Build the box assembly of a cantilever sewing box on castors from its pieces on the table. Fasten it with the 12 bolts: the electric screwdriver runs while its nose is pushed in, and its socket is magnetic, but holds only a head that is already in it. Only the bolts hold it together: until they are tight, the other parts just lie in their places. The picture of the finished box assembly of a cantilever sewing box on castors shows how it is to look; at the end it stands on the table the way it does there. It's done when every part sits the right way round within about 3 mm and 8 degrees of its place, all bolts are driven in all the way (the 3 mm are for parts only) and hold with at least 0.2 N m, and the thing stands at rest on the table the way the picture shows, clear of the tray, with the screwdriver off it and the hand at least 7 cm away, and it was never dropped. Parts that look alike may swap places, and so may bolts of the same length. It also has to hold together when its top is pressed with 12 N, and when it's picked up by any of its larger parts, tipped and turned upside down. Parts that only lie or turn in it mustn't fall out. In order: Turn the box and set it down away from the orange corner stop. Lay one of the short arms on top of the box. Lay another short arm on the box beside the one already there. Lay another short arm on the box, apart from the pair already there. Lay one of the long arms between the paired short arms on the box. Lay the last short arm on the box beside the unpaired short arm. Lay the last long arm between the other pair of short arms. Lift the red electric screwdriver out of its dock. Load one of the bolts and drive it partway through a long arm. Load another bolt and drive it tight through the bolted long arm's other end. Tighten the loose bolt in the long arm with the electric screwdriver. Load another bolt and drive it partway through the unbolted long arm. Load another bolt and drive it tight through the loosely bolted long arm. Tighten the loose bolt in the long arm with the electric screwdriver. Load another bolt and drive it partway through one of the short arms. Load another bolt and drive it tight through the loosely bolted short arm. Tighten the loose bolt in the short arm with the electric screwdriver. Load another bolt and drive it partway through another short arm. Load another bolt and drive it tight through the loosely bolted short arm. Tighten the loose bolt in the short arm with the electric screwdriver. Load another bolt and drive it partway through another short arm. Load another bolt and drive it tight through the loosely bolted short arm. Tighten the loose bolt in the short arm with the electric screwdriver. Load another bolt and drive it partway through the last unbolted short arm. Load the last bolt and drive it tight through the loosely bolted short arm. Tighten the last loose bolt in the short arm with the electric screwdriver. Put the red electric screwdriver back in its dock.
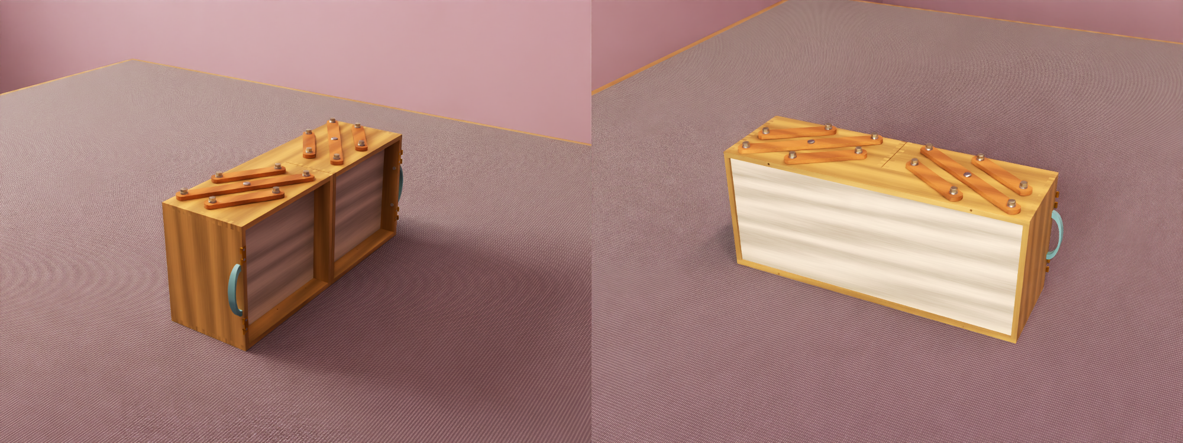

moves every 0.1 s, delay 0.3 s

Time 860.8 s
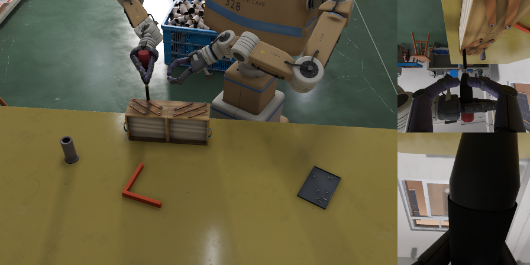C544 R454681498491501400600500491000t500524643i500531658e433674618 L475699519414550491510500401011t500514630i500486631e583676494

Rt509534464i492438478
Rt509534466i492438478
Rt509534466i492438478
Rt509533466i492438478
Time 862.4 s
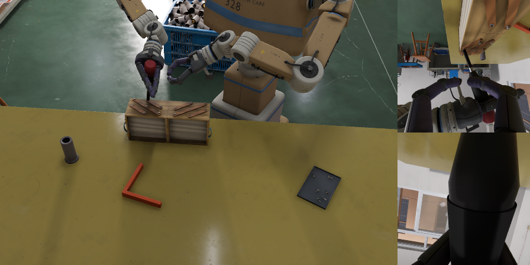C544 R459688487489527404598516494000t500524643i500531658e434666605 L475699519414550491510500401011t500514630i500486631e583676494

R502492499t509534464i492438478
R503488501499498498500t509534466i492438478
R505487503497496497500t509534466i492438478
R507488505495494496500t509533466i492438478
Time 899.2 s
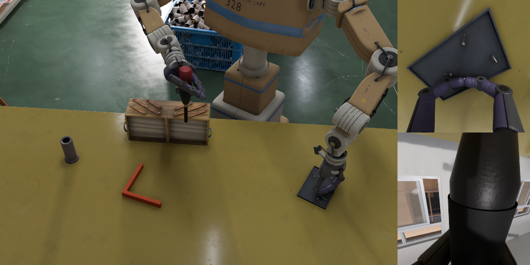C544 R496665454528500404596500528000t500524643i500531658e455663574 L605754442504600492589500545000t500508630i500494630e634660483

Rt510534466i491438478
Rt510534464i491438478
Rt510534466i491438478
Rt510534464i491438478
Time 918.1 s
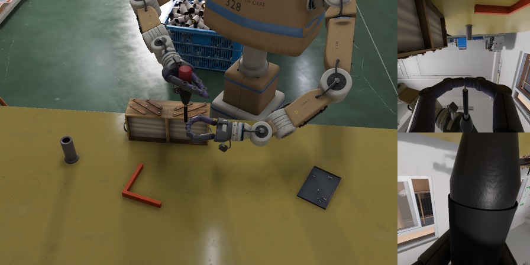C544 R497665454539500408592500539000t500524642i500531657e455661574 L491711472401501514486500401000t500507629i500495630e606683491

Rt510533466i491438477
Rt510533466i491438477
Rt510533466i491438477
Rt510533466i491438477
Rt510533466i491438477
Rt510533466i491438477
Rt510533466i491438477
Rt510533466i491438477
Rt510533466i491438477
Rt510533466i491438477
Rt510533466i491438477
Rt510533466i491438477
Rt510533466i491438477
Rt510533466i491438477
Rt510533466i491438477
Rt510533466i491438477
Rt510533466i491438477
Rt510533466i491438477
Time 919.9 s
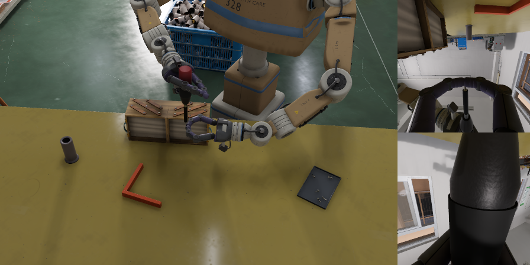C544 R497665454539500408592500539000t500524642i500531657e455661574 L491711472401501514486500401000t500507629i500495630e606683491

Rt510533466i491438477
Rt510533466i491438477
Rt510533466i491438477
Rt510533466i491438477
Rt510533466i491438477
Rt510533466i491438477
Rt510533466i491438477
Rt510533466i491438477
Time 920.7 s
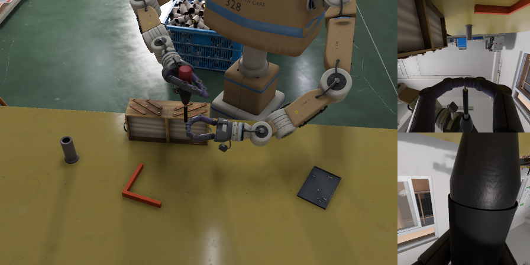C544 R497665454539500408592500539000t500524642i500531657e455661574 L491711472401501514486500401000t500507629i500495630e606683491

Rt510533466i491438477
Rt510533466i491438477
Rt510533466i491438477
Rt510533466i491438477
Rt510533466i491438477
Rt510533466i491438477
Rt510533466i491438477
Rt510533466i491438477
Rt510533466i491438477
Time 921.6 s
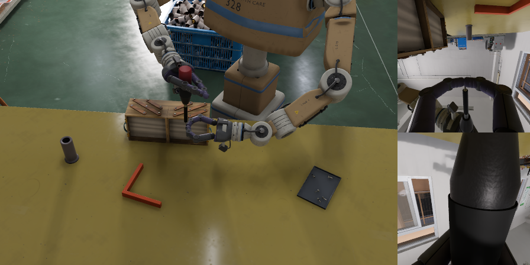C544 R497665454539500408592500539000t500524642i500531657e455661574 L491711472401501514486500401000t500507629i500495630e606683491

Rt510533466i491438477
Rt510533466i491438477
Rt510533466i491438477
Rt510533466i491438477
Rt510533466i491438477
Rt510533466i491438477
Rt510533466i491438477
Rt510533466i491438477
Rt510533466i491438477
Rt510533466i491438477
Rt510533466i491438477
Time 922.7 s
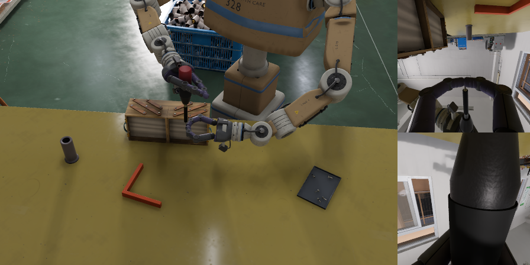C544 R497665454539500408592500539000t500524642i500531657e455661574 L491711472401501514486500401000t500507629i500495630e606683491

Rt510533466i491438477
Rt510533466i491438477
Rt510533466i491438477
Rt510533466i491438477
Rt510533466i491438477
Rt510533466i491438477
Rt510533466i491438477
Rt510533466i491438477
Rt510533466i491438477
Rt510533466i491438477
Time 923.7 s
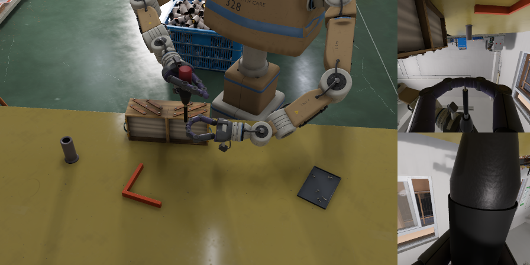C544 R497665454539500408592500539000t500524642i500531657e455661574 L491711472401501514486500401000t500507629i500495630e606683491

Rt510533466i491438477
Rt510533466i491438477
Rt510533466i491438477 Lt500502501i500498500
Rt510533466i491438477 Lt500505501i500495500
Rt510533466i491438477 Lt500505501i500493501
Rt510533466i491438477 Lt500504500
Rt510533466i491438477
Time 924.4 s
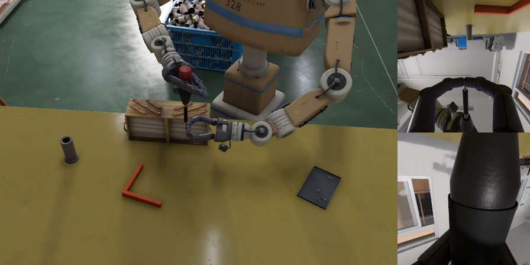C544 R497665454539500408592500539000t500524642i500531657e455661574 L491711472401501514486500401000t500507629i500494630e606683491

Rt510533466i491438477 Li500499500
Rt510533466i491438477
Rt510533466i491438477 L502498502t500502500i500498499
Rt510533466i491438477 L504498501i500498500
R499498503t510533466i491438477 L506497501i500498500
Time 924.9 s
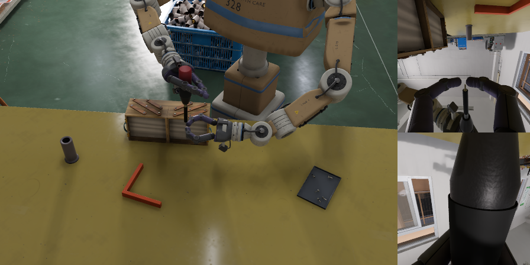C544 R497665454539500408592500539000t500524642i500531657e455661574 L491711472401501514486500401007t500512630i500488631e606683491

R497498505t510533466i491438477 L509496502
R492500508t510533466i491438477 L508492505500498498500
R486502513t510533466i491438477 L505487510500496495500e515489492
R480504518501499500500t510533466i491438477 L498481517500494492500
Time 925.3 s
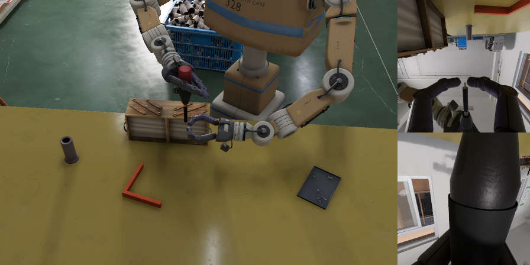C544 R497665454539500408592500539000t500524642i500531657e455662574 L493711472401501514486500401010t500514630i500487631e608683491

R473505522t510533466i491438477 L489475524501492489500
R469506526500499500500t510533466i491438477 L483472531501490486500
R470505527500498500500t510533466i491438477 L480474534501489485500
R470506527t510533466i491438477 L477478537500489484500
